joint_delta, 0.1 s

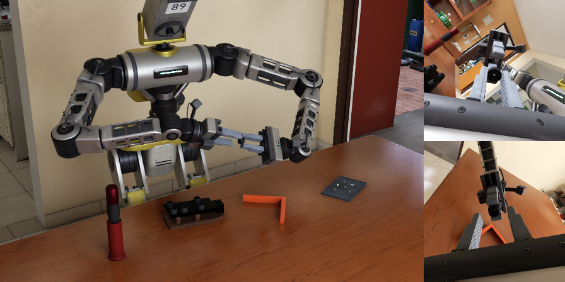R joints 65 35 -74 111 -77 33 -79, 388 87 215, 0 94 -34, 71 24 66, 42. L joints 61 61 -96 96 21 68 -90, 389 125 201, 0 -94 34, -71 24 66, 22. Torso joints 366. Base. Camera 1903 -668 916, -84 38 -39, 41 91 0

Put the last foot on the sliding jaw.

R502482489490481490513500 L500500500500500500500496 B500500500
